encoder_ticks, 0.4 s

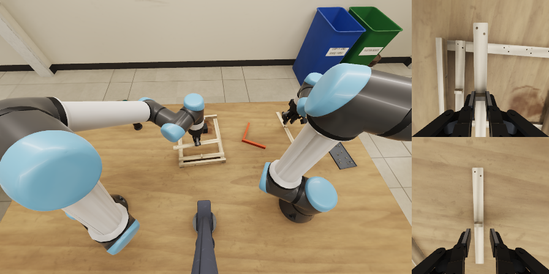R joints -27 6 129 135 90 -35, 494 -489 69, -1 0 -100, -13 99 0, 34. L joints 36 11 119 129 91 -44, 367 30 89, 0 1 -100, 99 17 0, 17. Camera -91 -2 850, 53 -2 -85, -3 -100 0
1744,2115,3517,3582,3074,1655,34,2463,2172,3402,3521,3080,1547,17

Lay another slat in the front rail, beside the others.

1744,2114,3517,3582,3074,1657,34,2480,2230,3397,3576,3077,1515,0
